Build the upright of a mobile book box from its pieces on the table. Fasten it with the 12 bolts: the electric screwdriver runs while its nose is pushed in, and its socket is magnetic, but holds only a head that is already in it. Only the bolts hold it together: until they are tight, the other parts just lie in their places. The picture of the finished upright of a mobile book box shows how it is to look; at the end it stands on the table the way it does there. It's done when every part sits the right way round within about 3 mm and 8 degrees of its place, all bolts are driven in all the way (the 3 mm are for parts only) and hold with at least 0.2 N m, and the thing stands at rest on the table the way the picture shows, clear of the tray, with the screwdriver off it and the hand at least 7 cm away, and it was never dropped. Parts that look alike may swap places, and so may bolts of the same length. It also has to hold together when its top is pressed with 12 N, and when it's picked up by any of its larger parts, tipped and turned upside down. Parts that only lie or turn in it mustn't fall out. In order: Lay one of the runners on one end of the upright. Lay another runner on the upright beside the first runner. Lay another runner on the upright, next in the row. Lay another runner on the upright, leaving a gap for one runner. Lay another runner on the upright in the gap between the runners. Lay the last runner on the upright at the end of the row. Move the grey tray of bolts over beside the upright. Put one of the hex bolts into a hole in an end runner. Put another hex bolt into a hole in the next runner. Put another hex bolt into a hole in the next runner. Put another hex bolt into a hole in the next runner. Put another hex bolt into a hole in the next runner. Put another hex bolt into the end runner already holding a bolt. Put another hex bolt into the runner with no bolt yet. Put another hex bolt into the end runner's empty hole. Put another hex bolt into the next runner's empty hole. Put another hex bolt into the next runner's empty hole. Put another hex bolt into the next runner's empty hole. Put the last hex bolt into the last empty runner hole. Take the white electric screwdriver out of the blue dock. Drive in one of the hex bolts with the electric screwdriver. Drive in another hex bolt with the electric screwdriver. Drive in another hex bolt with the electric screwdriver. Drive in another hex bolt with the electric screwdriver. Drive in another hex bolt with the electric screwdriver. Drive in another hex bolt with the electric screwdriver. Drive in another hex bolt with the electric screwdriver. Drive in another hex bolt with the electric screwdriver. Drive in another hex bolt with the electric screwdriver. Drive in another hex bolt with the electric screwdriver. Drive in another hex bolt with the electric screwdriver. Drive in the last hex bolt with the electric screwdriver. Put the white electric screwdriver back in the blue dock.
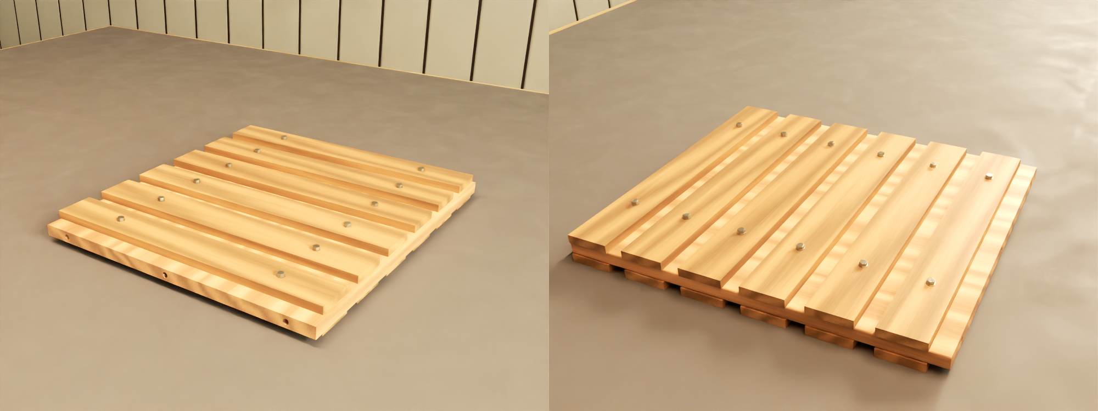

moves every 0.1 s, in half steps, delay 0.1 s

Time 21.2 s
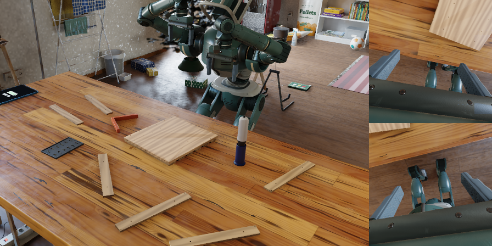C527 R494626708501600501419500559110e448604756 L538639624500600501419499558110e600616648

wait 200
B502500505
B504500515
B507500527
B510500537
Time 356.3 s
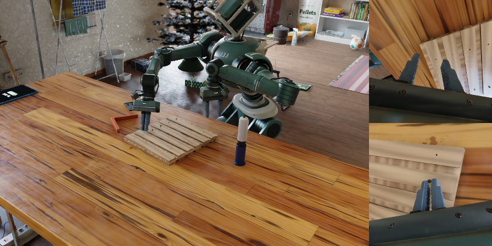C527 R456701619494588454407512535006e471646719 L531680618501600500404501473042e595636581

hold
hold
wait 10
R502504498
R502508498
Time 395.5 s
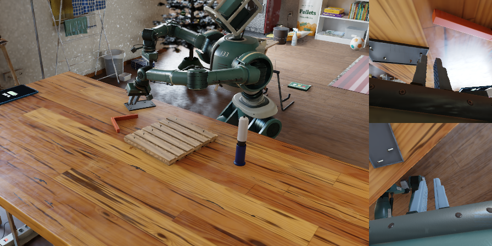C527 R452681747501600501455499589014e480633815 L434697687462583540416486448014e512638617

L486506599544496506500
L488518582536498504500
L492530558526498503500
L497532530
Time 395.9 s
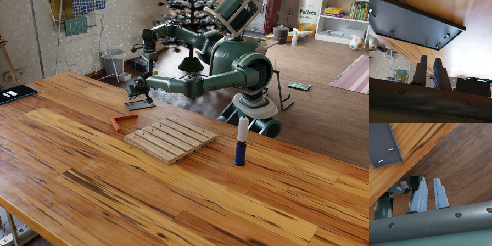C527 R452681747501600501455499589014e480634815 L431700708457566562418500443014e509652624

L500526508504500502500
L502514502
hold
hold
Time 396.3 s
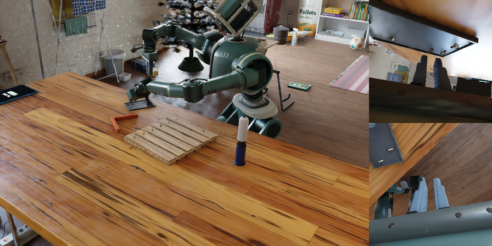C527 R452681747501600501455499589014e480634815 L431704709457565563418500443014e509654624

hold
hold
hold
hold
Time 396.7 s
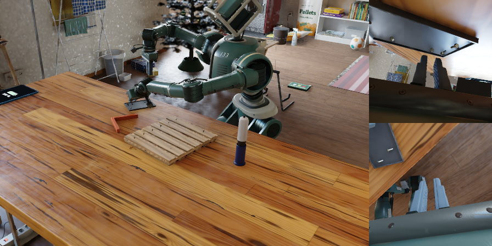C527 R452681747501600501455499589014e480634815 L431704709457565563418500443014e509654624

hold
hold
hold
hold
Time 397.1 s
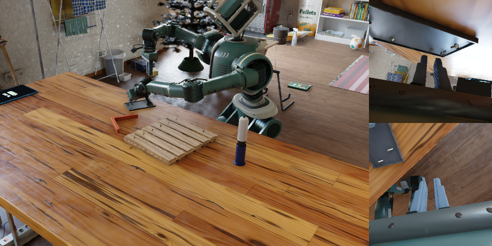C527 R452681747501600501455499589014e480634815 L431704709457565563418500443014e509654624

hold
L500502500
L502508502500498500500
L502514504
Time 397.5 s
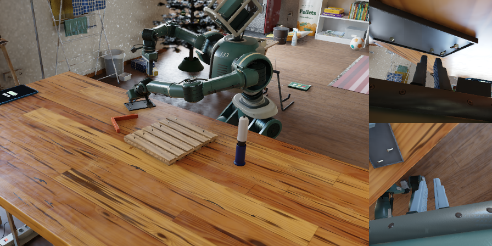C527 R452681747501600501455499589014e480634815 L431704709456565563418500443014e509654624

L502514504
L502514502
L500512500
L500510500
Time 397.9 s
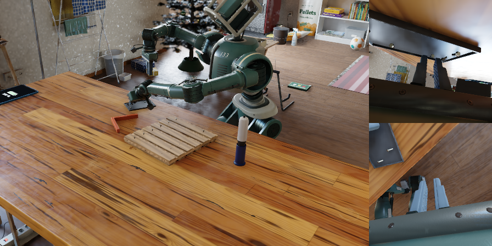C527 R452681747501600501455499589014e480634815 L431707710456565562418500442014e509655625

L500506500
L500504500
hold
L500504500500500500486
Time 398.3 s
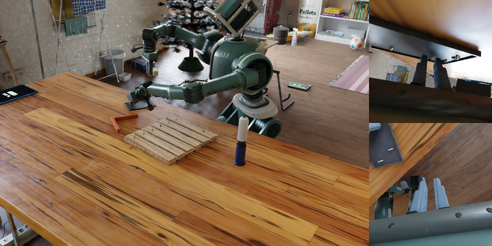C527 R452681747501600501455499589014e480634815 L431708710456564563418500442014e509656625

hold
hold
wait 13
L500500498
L498482498
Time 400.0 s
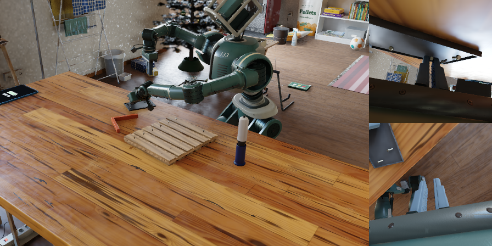C527 R452681747501600501455499589014e480634815 L431708710456564563418500442006e509657625

L498460492498500498500
L505440474492500498500
L516440451486500497500
L525458425480500495500
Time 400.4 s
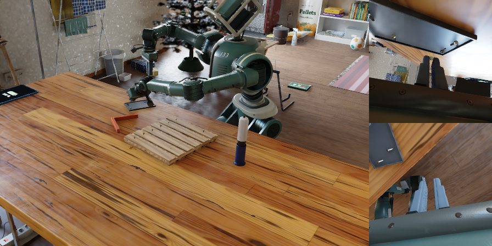C527 R452681747501600501455499589014e480634815 L432700708456566561418500442006e509651623

L530480409476502493500e528450449
Re500498500 L534490401474502493500
L536494397470502493500e534458453
Re500508500 L539500396468504491500
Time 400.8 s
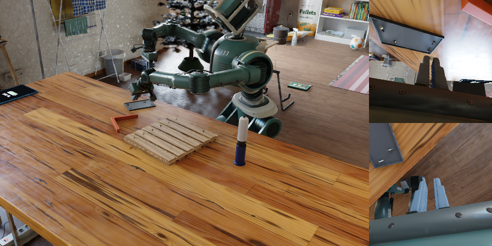C527 R452681747501600501455499589014e480632815 L438693689459577549418493443006e515640612

L537494393466504489500e534458465
L537502391465504486500
L535498391463504486500
L537504391463504486500
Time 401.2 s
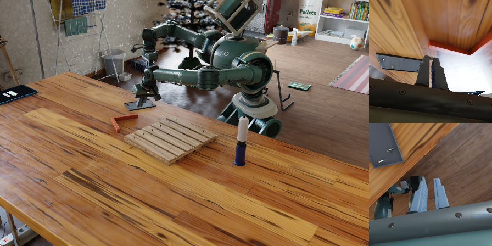C527 R452681747501600501455499589014e480633815 L446693666467590530416486448006e523632604

L539502390461504484500
L541502390461504484500e525468487
L541500392463506482500
L539500390463506482500
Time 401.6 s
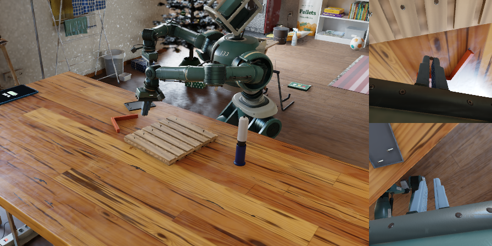C527 R452682747501600501455499589014e480633815 L455693642477597504412482455006e529626600

L537502389463504482500
L539502392467504483500
L539498394469504483500e522484491
L539498394469504483500
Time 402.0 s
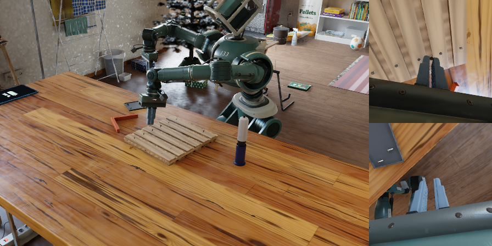C527 R452681747501600501455499589014e480633815 L464693618490597479408483464006e534622597

L537498395471504483500
L539498396475504485500
L538500400477502485500
L534508411481502487500e521516481
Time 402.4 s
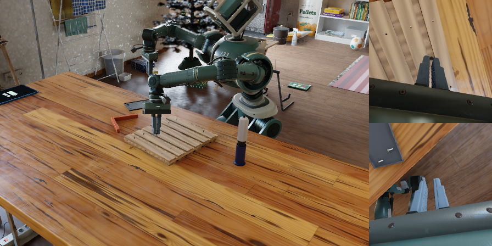C527 R452681747501600501455499589014e480633815 L472693595501591459405487470006e539621594

L525516429484502489500
L514526459490500494500
L505528484
L500522498
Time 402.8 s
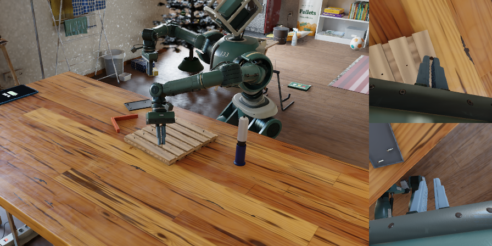C527 R452681747501600501455499589014e480633815 L478696580508586449404492472006e542624591

L498512500
hold
hold
hold
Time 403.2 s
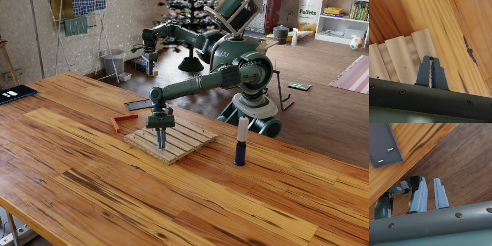C527 R452681747501600501455499589014e480633815 L478699580508586449404492472006e541625591

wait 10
L500504500
L500508500
L500508500
L500506500
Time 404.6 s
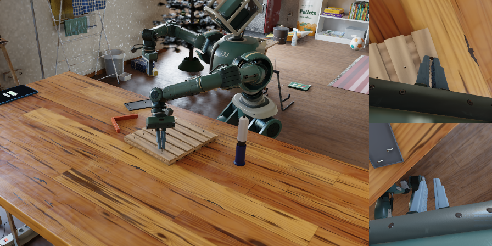C527 R452681747501600501455499589014e480633815 L478700580508586449404492472006e541626591

L500504500
L500504500
hold
L500502500
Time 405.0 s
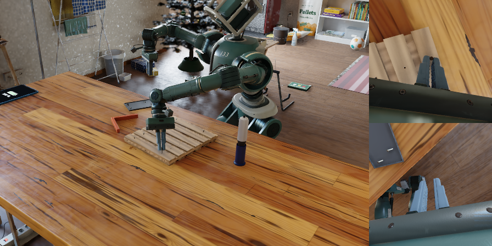C527 R452681747501600501455499589014e480633815 L478701580508586449404492472006e541626591

L500502500
L500504500
hold
hold
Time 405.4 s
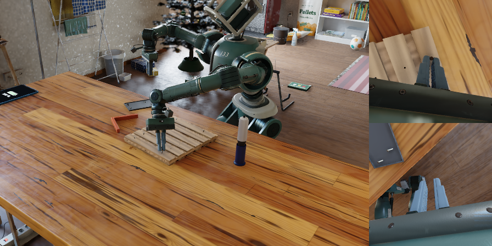C527 R452681747501600501455499589014e480633815 L478702580508586449404492472006e541627591

hold
hold
hold
hold
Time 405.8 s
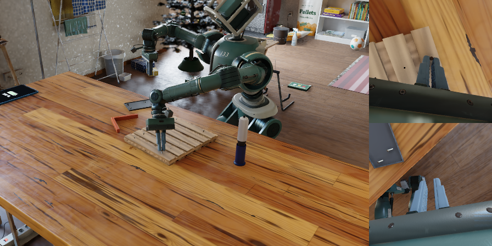C527 R452681747501600501455499589014e480633815 L478702580508586449404492472006e541627591

hold
hold
hold
hold
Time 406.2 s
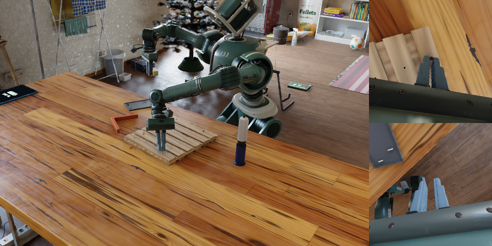C527 R452681747501600501455499589014e480633815 L478702580508586449404492472006e541627591

hold
hold
hold
hold
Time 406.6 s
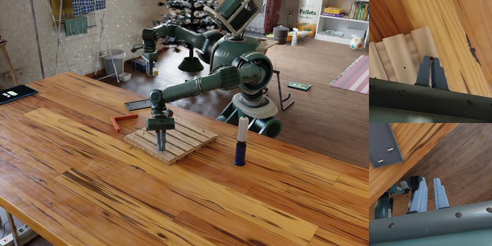C527 R452681747501600501455499589014e480633815 L478702580508586449404492472006e541627591

hold
hold
hold
hold
